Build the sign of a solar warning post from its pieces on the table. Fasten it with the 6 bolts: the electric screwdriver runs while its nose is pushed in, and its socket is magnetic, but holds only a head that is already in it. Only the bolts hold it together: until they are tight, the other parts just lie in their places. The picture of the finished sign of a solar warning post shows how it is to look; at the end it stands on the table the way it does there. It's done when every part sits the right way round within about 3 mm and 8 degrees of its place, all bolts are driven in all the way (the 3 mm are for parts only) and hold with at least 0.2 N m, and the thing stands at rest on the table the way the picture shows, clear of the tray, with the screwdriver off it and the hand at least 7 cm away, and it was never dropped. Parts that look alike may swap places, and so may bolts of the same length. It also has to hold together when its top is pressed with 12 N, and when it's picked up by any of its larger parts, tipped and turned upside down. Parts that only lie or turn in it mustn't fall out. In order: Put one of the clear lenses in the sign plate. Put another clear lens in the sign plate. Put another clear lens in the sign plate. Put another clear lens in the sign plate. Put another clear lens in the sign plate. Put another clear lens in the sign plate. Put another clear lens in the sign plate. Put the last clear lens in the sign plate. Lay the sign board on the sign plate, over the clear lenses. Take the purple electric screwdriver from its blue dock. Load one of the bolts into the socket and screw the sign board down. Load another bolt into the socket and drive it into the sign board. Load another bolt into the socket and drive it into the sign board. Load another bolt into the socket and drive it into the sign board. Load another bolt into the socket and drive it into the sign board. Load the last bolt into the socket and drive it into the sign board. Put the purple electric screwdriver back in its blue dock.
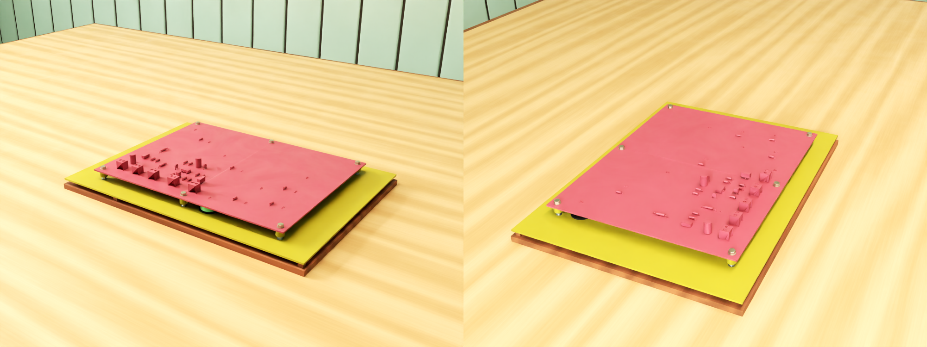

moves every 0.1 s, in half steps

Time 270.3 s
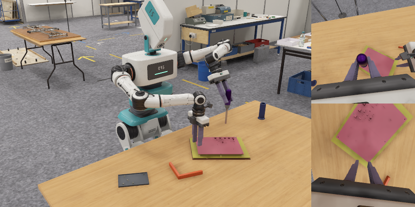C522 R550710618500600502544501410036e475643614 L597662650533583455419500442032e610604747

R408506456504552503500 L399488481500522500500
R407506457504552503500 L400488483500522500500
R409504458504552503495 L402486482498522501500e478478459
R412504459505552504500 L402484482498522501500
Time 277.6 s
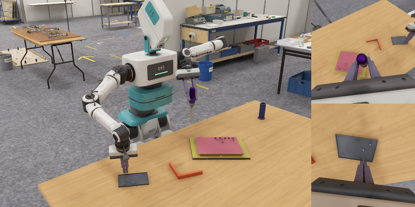C522 R459721576500595531401504486002e414644613 L548655642514582445403500476032e598595725

R559466546506460469500
R564476552507454467500
R568482554506454465500
R570482555505454463500
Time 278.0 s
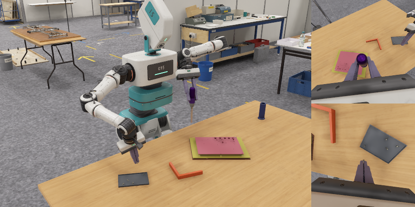C522 R473714587511592537415528455002e412644614 L548655642514582445403500476032e598595725

R570480553504454461500
R567480553502456461500
R567480553499458460500
R567480553496458459500e502504499
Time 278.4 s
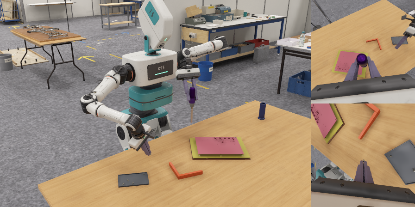C522 R488710599524587543447549431002e412646614 L548655642514582445403500476032e598595725

R569480552496458459500 Le497494504
R569480552493460458500
R567480553492460456500
R566480551491460457500
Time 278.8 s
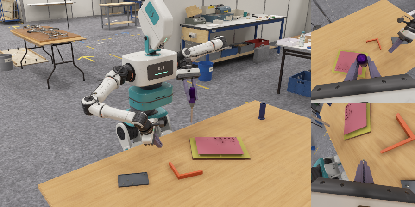C522 R503706610536579549490555417002e414648614 L548655642514582445403500476032e597595725

R565480549488462457500
R566478551487464455500
R568476554487466455500
R569478556484468454500
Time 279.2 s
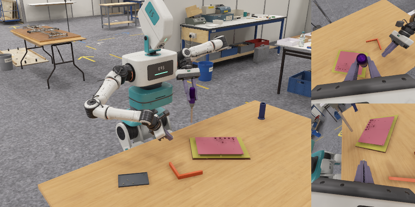C522 R519701622547570553531543415002e418653614 L548655642514582445403500476032e597595725

R568480554482468453500
R567480553482470453500
R567484553483472455500
R567490553483474459500
